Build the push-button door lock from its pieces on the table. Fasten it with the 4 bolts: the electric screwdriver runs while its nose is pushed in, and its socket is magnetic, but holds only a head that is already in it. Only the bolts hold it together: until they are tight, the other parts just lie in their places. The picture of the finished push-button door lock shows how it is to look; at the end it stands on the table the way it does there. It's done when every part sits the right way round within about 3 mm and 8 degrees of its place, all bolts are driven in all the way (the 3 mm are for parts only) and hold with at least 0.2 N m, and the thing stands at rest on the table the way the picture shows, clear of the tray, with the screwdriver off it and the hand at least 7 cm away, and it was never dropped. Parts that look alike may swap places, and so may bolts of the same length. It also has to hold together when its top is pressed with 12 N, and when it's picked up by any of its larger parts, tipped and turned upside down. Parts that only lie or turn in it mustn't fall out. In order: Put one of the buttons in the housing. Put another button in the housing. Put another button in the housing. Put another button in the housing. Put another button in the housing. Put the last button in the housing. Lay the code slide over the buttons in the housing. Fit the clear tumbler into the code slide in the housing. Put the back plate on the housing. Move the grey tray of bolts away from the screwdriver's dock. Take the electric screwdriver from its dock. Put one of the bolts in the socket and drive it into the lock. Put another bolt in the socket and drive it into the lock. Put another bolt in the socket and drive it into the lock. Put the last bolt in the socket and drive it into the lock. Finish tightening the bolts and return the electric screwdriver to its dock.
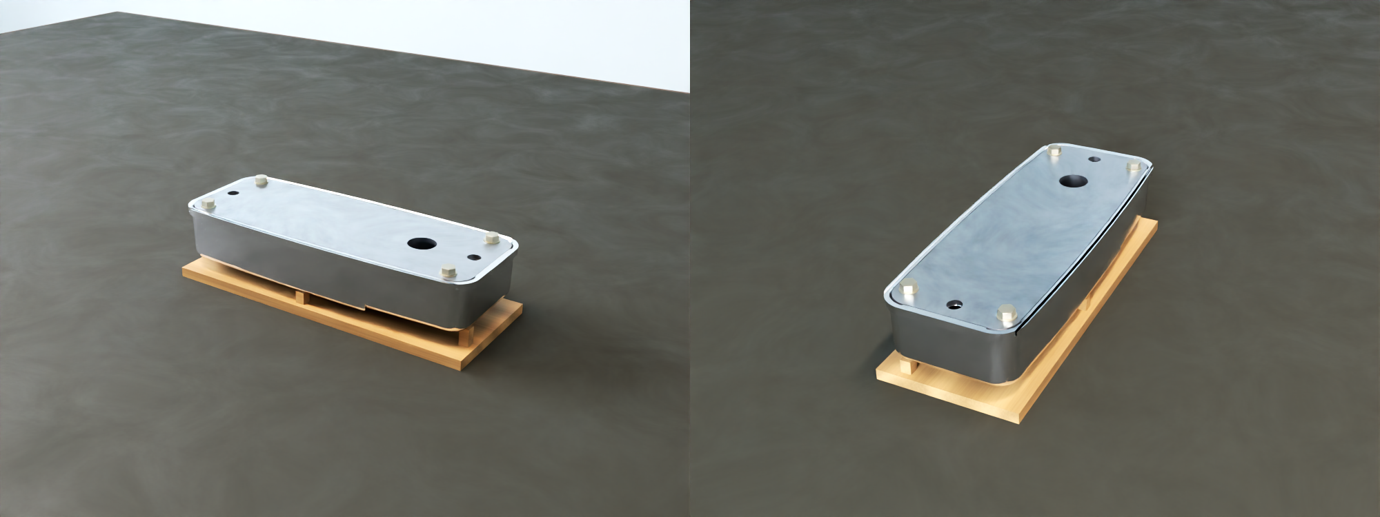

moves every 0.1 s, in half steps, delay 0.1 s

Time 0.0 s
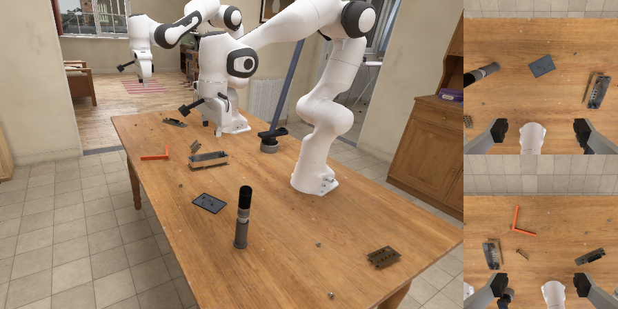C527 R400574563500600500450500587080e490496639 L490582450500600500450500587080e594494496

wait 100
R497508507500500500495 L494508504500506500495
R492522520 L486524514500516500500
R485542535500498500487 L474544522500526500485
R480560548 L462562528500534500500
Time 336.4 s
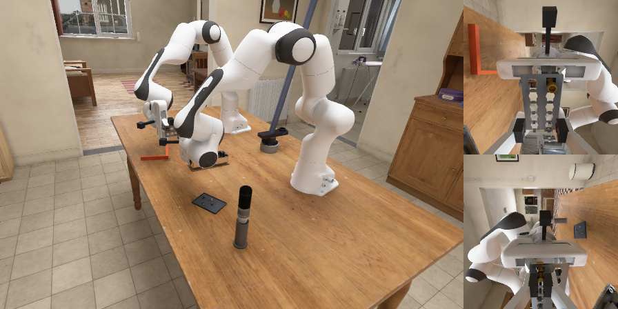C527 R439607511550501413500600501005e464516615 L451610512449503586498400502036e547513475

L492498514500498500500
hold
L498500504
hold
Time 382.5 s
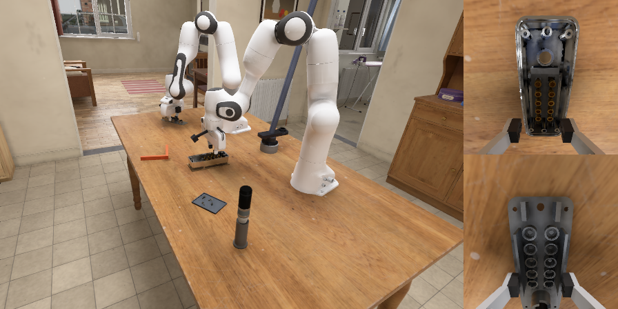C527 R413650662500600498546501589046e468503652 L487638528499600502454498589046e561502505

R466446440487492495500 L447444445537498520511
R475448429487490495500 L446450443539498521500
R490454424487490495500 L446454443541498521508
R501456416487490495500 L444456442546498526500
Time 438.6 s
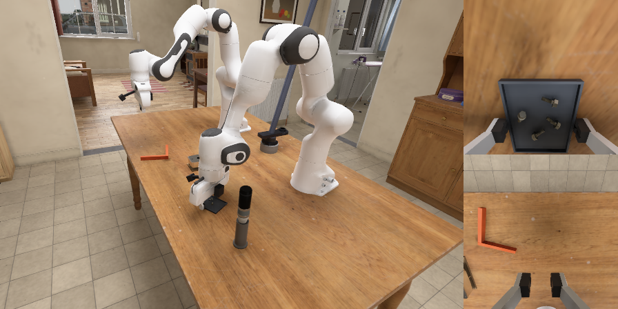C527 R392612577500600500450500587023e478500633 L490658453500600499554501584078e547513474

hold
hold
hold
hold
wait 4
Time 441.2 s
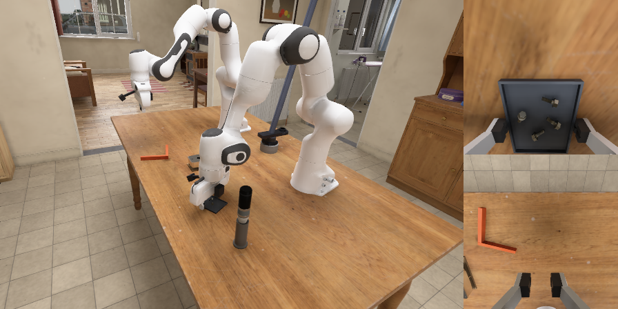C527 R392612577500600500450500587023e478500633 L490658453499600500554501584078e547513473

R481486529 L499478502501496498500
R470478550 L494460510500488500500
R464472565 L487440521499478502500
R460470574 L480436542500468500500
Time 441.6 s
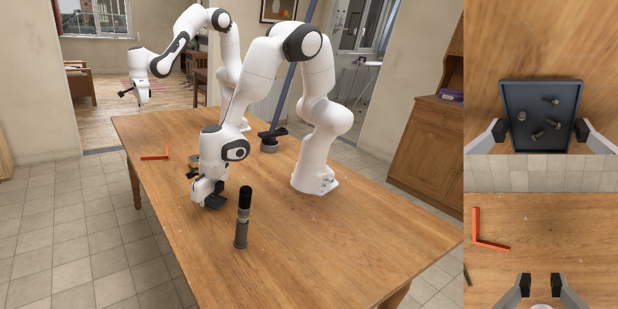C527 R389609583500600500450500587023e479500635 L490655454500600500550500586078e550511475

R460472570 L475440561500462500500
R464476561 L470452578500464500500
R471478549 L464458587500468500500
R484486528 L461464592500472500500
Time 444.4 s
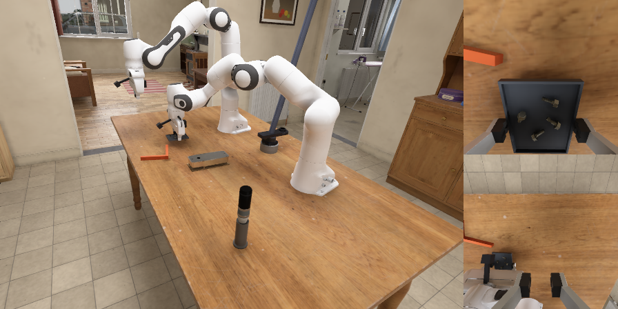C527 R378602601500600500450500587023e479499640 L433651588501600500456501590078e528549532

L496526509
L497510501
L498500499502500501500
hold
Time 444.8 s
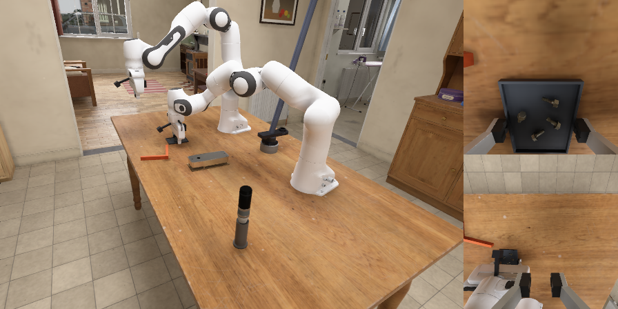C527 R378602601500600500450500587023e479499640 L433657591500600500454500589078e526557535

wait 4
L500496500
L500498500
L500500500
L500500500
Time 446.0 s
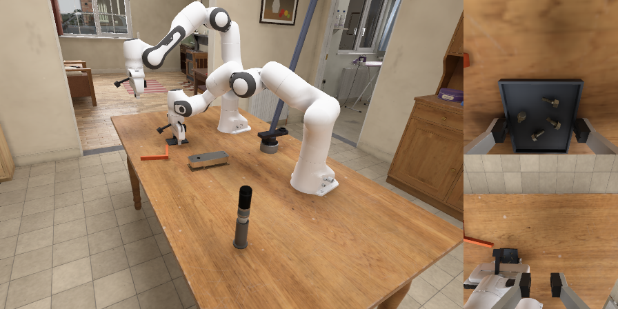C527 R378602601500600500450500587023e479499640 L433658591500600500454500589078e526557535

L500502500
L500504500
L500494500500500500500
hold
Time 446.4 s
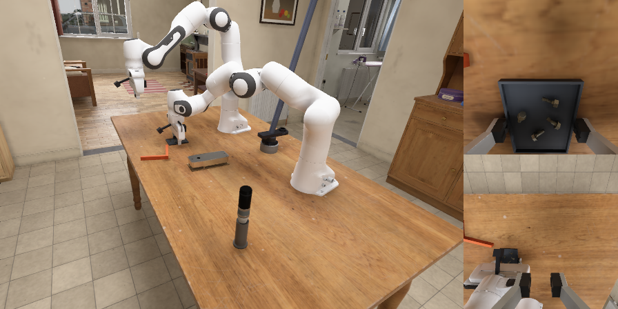C527 R378602601500600500450500587023e479499640 L433658591500600500454500589078e526558535

hold
hold
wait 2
L499500502502500501514
hold
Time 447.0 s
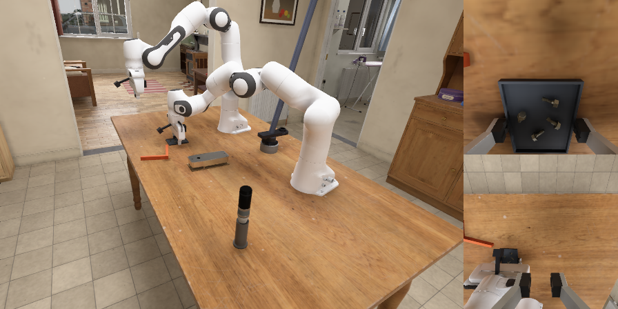C527 R378602601500600500450500587023e479499640 L433658591500600500454500589078e526558535

L500500500
hold
hold
hold
hold
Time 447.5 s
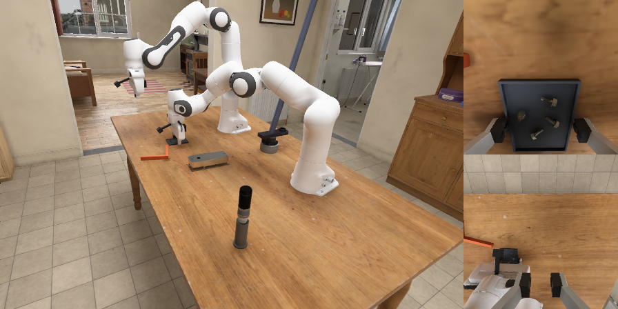C527 R378602601500600500450500587023e479499640 L433658591499600501454499589080e526557535

hold
hold
hold
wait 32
L500494500
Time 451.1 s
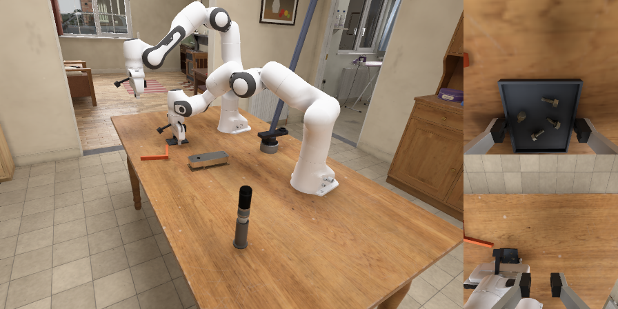C527 R378602601500600500450500587023e479499640 L433658591500600501454499589080e526557535

L499482497
L500468489500502500500
L500458474500504500500
L504452454500506500496
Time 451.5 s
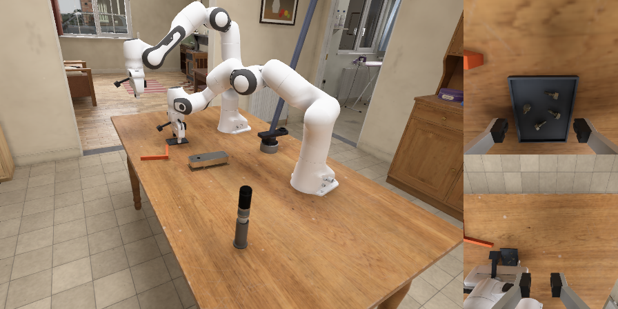C527 R378602601500600500450500587023e479499640 L433653589500600501455499589080e527554534

L508448434500506500500
R507506499500496500500 L514450419501508498497
R522516494500488500500 L517454412499508497500
R538530488500480500497 L522460405499506497500
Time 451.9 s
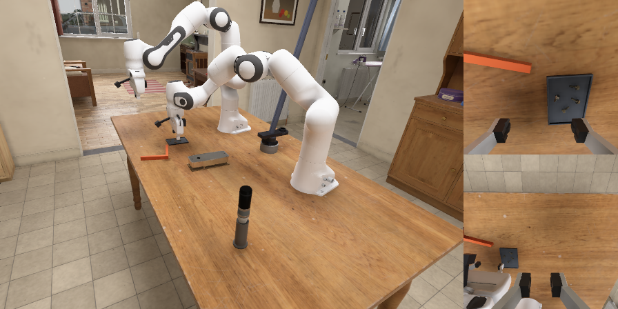C527 R379603601500600500448500586023e479499640 L435643575499600501460499592074e529540527

R551540482500472500507 L527462405500504500500
R562550482500470500504 L528464401500504500500
R567556480500468500500 L528466401499504497500
R570558477500468500505 L526468400499504497496
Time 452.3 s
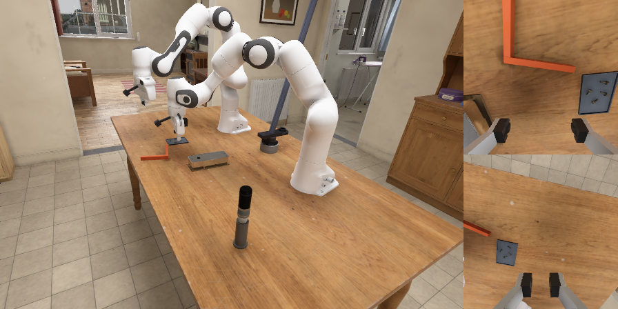C527 R391612598500600500432500573017e482498640 L441635555499600501464499593074e535525517

R571554475500472500500 L528466401499504497500
R571552475500474500497 L532464403499504497500
R573554476498476499500 L535466402499504497500
R572558478498480499500 L536470402
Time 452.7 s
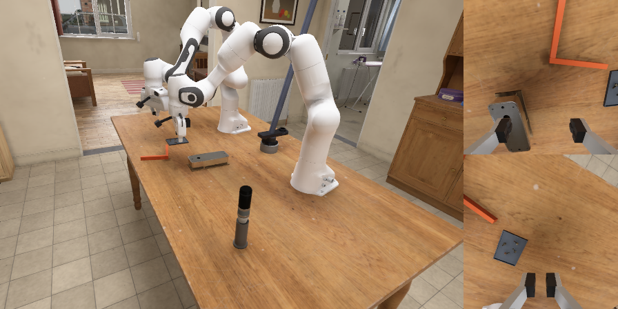C527 R406623593500600500418500557012e484498639 L447628534499600501467499594070e543514508

R570558477500484500500 L537468401500502500500
R568558478500486500500 L538466403500504500497
R565554479500488500500 L538466403499504497507
R557548483500490500500 L537466405499504497500
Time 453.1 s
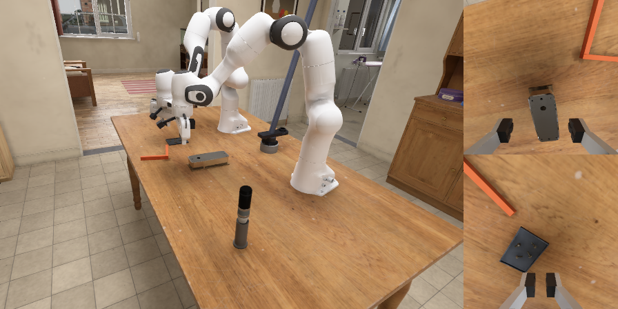C527 R421636588500600500412500547012e482499635 L455621513499600501470499595067e553506501

R546538482 L538464403
R532524490498496499500 L541466407501502498500
R515510495 L543470407499502497500
R503502499 L543470407498504499503
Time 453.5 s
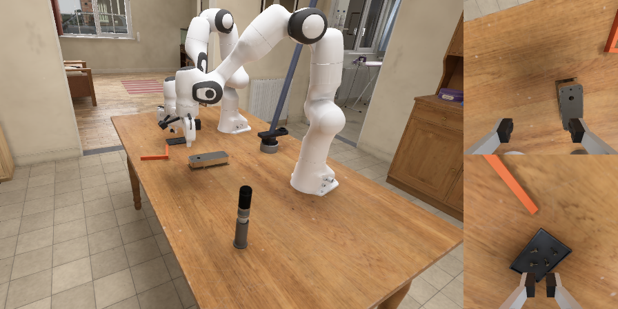C527 R430643585499600500410500543012e480501630 L464614493499600501472499596067e563500495

L544470406
R500500500 L544470406500502500493
L546472406501502498500
L547472409499504497500
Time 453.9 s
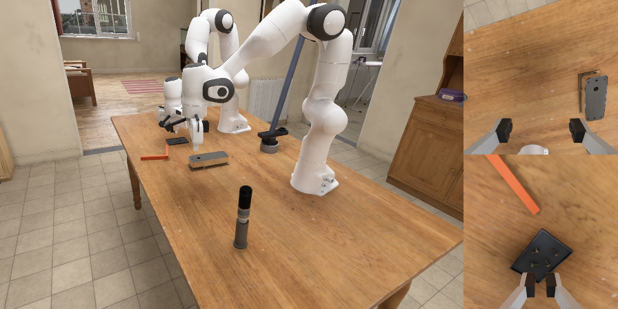C527 R430643585500600499409500542012e480501630 L474607473499600501475499597063e573497492

L547474409498504499500
L547478409500504500500
L549478408
L551476409499502497500
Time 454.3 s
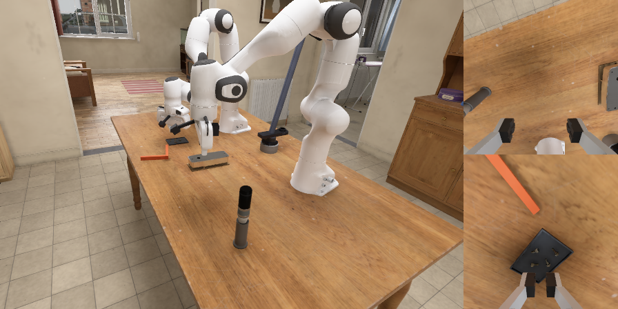C527 R430643585500600499409500543012e480501630 L484602453499600501478499598063e582495490

L551476409498504499503
L552478411
L554478412500504500500
L556478413500504500496
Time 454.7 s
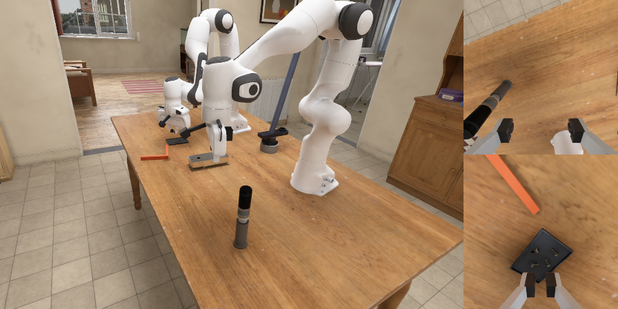C527 R430643585500600499410500543012e480501630 L495597434499600500481499598066e588494488

L557482411498504499500
L557486411498506499500
L560488412501508498500
L560494423501506498500
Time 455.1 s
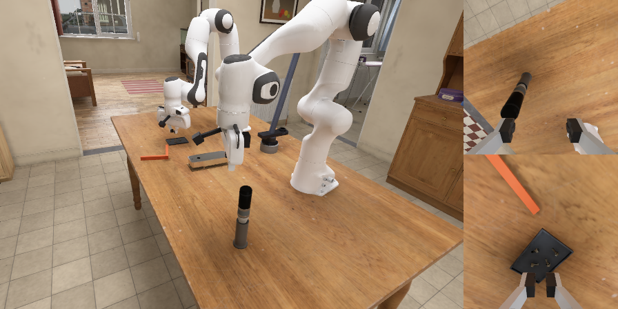C527 R430643585500600499410500543012e480501630 L507593415499600500486500599062e591494486

L551504441498506499500
L538516462498506499500
L524522478
L511518489500502500500
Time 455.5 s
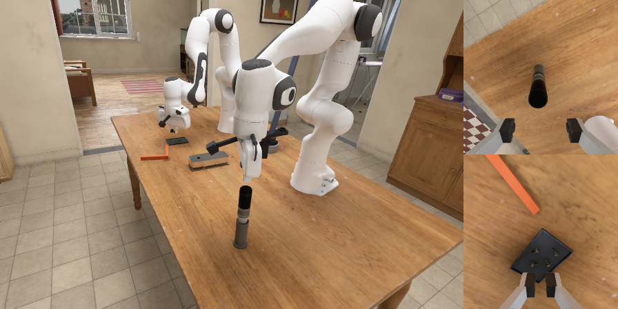C527 R430643585500600499410500543012e480501630 L517595404500600501491499600062e591494484

L503508497
hold
hold
hold
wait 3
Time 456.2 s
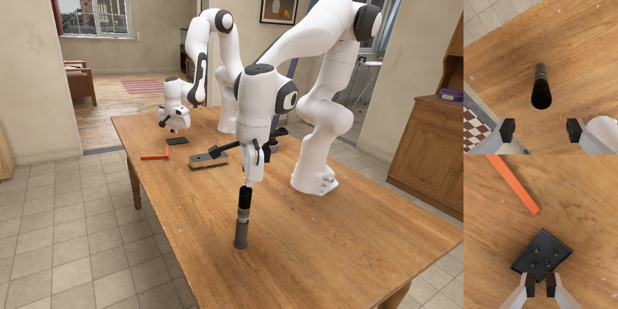C527 R430643585500600499409500543012e480501630 L518596403500600501491499600062e590495483

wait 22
L499516502
L501536503498500499500
L503548503
L501546503
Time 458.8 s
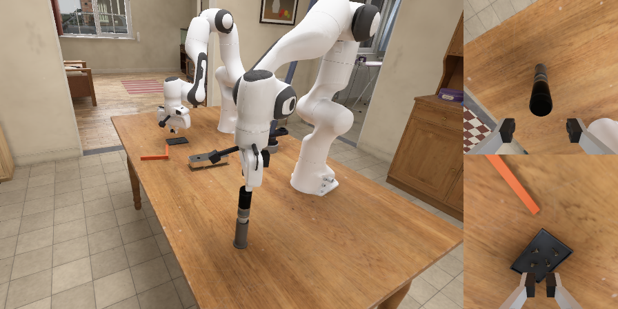C527 R430643585500600499410500543012e480501630 L518601403500600500491500600062e588495483

L499544502
L500542500
L502542501
L502540501
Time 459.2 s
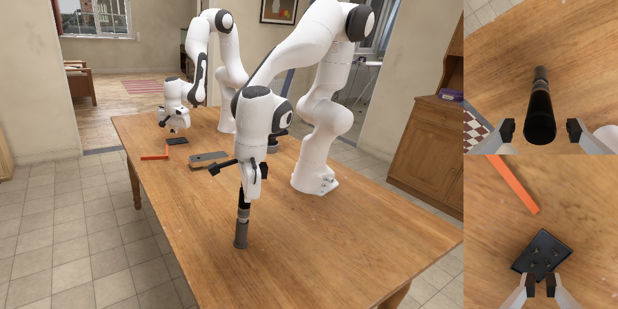C527 R430643585500600499409500543012e480501630 L518611403500600500491500600062e583496480

L500528500
hold
hold
L500500500
hold
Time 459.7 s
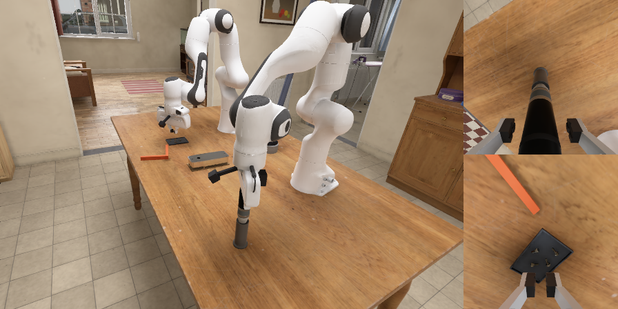C527 R430643585500600499410500543012e480501630 L518615404500600500491500600062e580497479

L500500500500500500460
L500500500500500500460
L500500500500500500460
L500500500500500500460
L500500500500500500490
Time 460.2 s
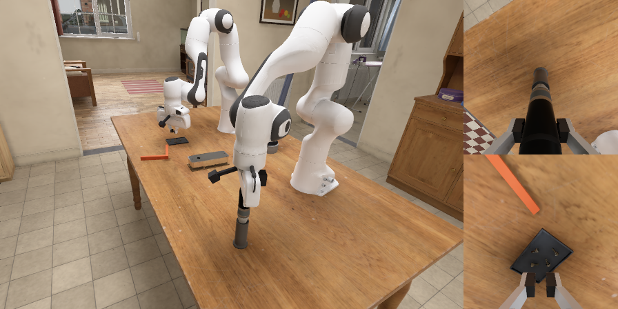C527 R430643585500600499410500543012e480501630 L519616403500600500491500600037e579497478

L500500500500500500490
L500500500500500500490
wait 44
R498504504500496500503
R498512510500484500500
R499524517500472500497
R500532520500464500500
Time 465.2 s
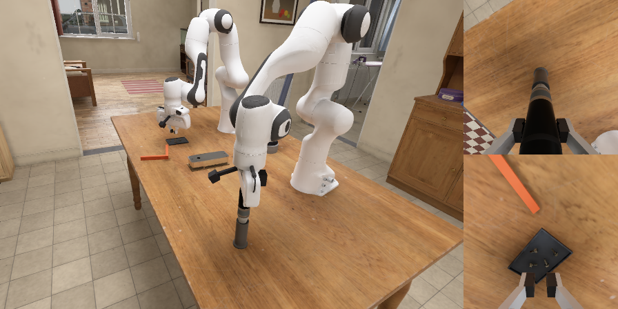C527 R429644586500600499407500538015e479501630 L519615403500600500491500600037e579497478

R500532522500464500500
R500528520500468500500
R500520515500478500500
R500510506500490500500
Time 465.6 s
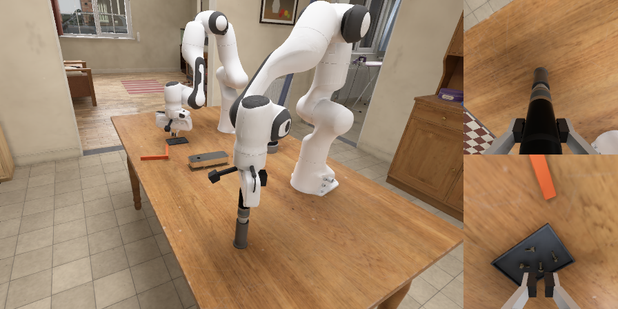C527 R430650590500600500401500516009e473504628 L519615403500600500491500600037e579497478

R499502502500498500500
hold
R500500500
hold
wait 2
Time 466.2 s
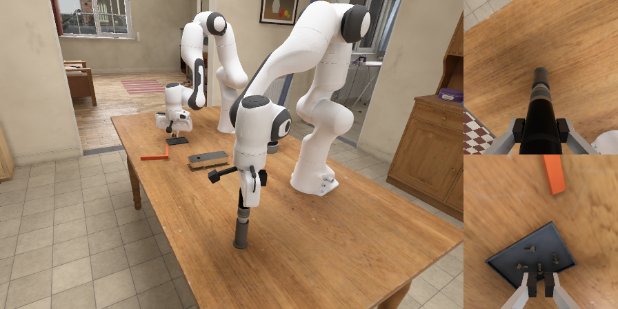C527 R430652591500600500400500508009e471505628 L519615403500600500491500600037e579497478

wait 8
R500502500
R502516501
R503530499500498500500
R503530499
R501522498
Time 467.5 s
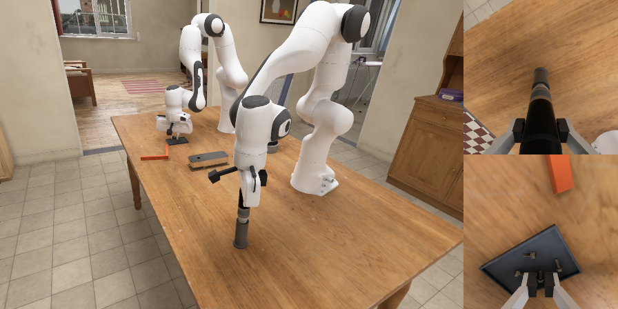C527 R430656591500600500400500507009e469507626 L519615403500600500491500600037e579497478

R500512500
hold
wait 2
R500500500500500500503
R500500500500500500503
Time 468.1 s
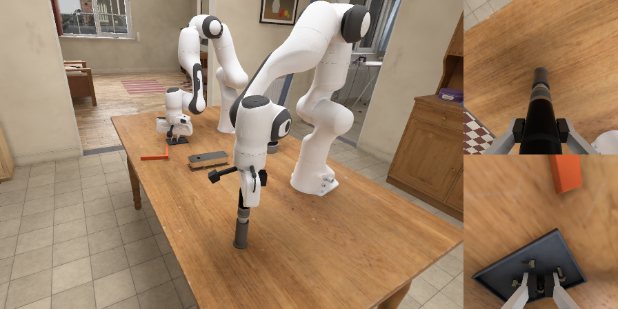C527 R430658591500600500400500507009e467509624 L519615403500600500491500600037e579497478

R500500500500500500503
R500500500500500500496
hold
R501500503
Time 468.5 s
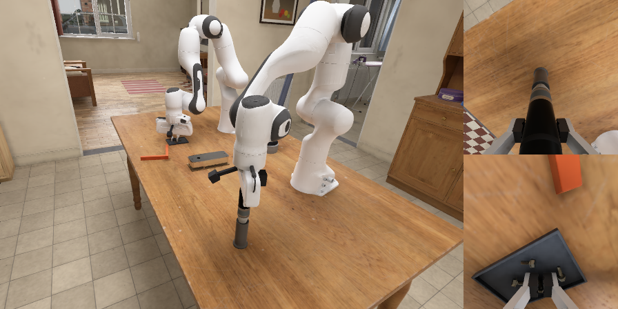C527 R430658591500600500400500507006e467509624 L519615403500600500491500600037e579497478

R500500504
R500500504
R500500504
hold
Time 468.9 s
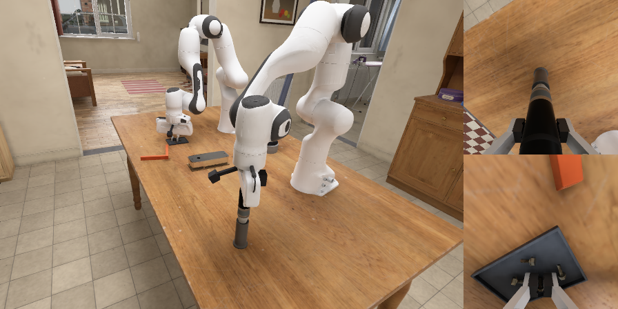C527 R430658592500600500400500507006e467509624 L519615403500600500491500600037e579497478

hold
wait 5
R500500500500500500494
hold
hold
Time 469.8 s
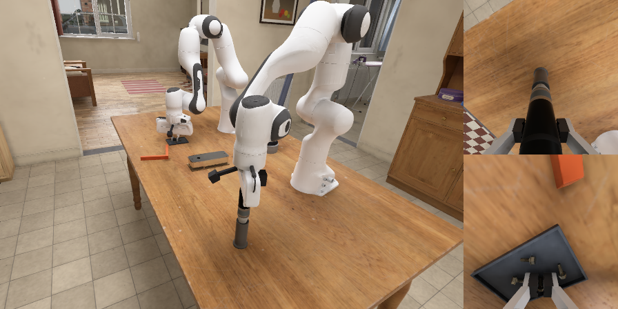C527 R430658592500600500400500507005e467509624 L519615403500600500491500600037e579497478

hold
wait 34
R500498500 L500498500
R500486500 L500488500
R498472499498502499500 L500474500
